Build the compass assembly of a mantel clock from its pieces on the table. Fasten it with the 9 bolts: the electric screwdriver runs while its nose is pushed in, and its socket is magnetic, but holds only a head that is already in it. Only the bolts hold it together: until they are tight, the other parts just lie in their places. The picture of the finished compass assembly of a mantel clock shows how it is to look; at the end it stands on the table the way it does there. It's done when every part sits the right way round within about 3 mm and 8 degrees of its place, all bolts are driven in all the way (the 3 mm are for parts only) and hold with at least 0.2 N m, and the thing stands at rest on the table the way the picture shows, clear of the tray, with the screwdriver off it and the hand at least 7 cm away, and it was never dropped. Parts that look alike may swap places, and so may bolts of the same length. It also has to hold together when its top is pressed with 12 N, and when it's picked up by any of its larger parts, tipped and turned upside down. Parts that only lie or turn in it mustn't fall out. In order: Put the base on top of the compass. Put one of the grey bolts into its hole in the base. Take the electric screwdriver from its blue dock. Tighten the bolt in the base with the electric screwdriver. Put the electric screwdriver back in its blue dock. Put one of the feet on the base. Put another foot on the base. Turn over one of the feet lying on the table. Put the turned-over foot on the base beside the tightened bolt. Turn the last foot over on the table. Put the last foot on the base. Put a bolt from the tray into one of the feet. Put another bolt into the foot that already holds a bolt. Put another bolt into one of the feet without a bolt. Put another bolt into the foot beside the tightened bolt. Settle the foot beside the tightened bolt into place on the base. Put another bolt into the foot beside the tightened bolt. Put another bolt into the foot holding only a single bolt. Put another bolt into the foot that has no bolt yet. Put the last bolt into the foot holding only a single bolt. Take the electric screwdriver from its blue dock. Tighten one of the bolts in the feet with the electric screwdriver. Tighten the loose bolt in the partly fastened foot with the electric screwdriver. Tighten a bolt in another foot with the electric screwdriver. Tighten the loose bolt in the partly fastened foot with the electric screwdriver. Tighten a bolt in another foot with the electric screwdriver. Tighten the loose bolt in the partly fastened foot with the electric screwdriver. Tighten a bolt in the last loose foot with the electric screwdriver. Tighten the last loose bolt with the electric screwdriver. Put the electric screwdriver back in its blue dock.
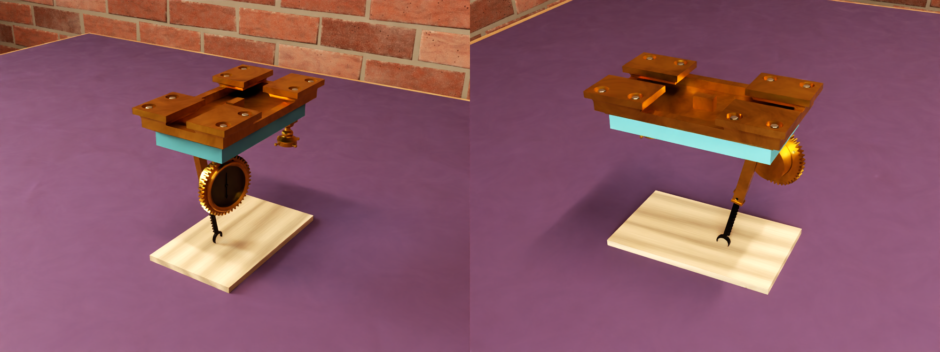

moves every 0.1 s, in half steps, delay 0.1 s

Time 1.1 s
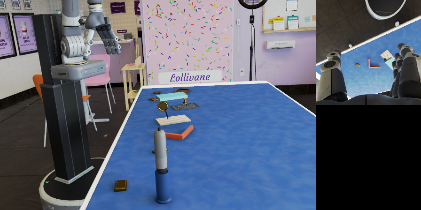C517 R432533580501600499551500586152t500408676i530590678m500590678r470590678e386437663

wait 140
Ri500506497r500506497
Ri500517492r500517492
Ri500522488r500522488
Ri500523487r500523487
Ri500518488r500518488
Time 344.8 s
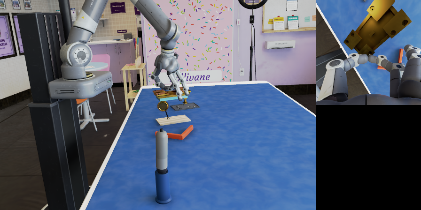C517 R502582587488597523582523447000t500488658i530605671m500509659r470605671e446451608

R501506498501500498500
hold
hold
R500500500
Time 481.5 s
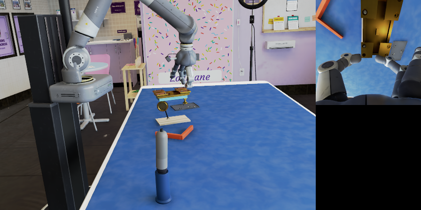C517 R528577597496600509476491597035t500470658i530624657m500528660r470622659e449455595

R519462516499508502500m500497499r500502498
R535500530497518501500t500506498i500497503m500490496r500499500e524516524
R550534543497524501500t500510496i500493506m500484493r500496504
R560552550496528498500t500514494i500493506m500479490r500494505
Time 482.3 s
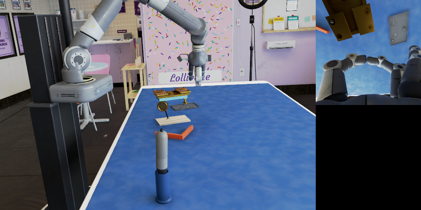C517 R547588615499600505512495599000t500485653i530612667m500505652r470610669e464468609

R516558565496530498500t500506499i500492505m500495501r500495503
R504562572497530496500t500497504i500513490m500509507r500515488
R488560574497532496500i500515489
R473558576496532498500m500508505
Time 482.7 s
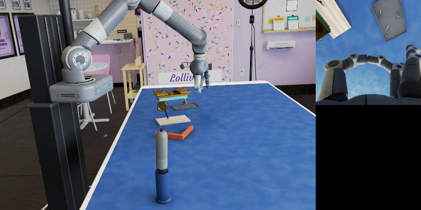C517 R548601630500600503535498594002t500485657i530618663m500511658r470618663e467476621

R464556576496532498500i500507494r500507494
R458554575496530498500e480526566
R462552566497526501500
R475554548498518499500
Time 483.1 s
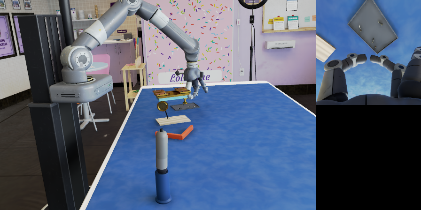C517 R540613647500600499556500583007t500484658i530625657m500514660r470624657e464482635

R490548526500510500500
R496534509
R498518499
hold
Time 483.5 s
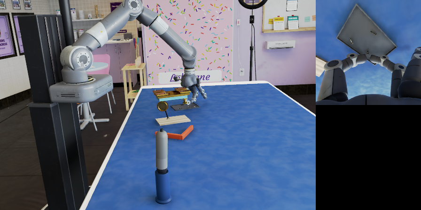C517 R538621650500600499560501580007t500484658i530625657m500514660r470624657e465487638

hold
R500500500
hold
R500500500
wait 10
R500504500
R501510498
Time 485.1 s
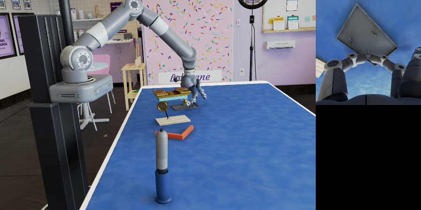C517 R538621650500600499560500580007t500484658i530625657m500514660r470624657e466487638

R499516497
R498516499
R498510499
hold
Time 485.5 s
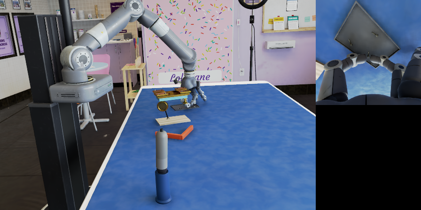C517 R538624650500600499560501580007t500484658i530625657m500514660r470624657e467489638

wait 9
R501502498
hold
R500500500
hold
hold
hold
hold
hold
hold
Rt500505500m500495500
hold
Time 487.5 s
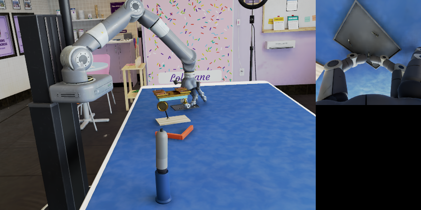C517 R538625650500600499560500580007t500484658i530625657m500514660r470624657e467489638

Rt500505500
Rt500504500m500496500
Rt500500499m500499499
Rt500500499i500497502m500497498r500497502
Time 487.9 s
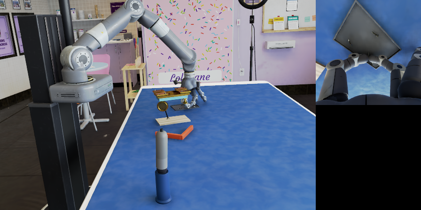C517 R538625650500600499560500580000t500488658i530625657m500510661r470624657e467489638

Ri500495504r500495504
Rt500502499i500495505m500496499r500493506
Ri500492506r500492506
Rm500497499r500492506
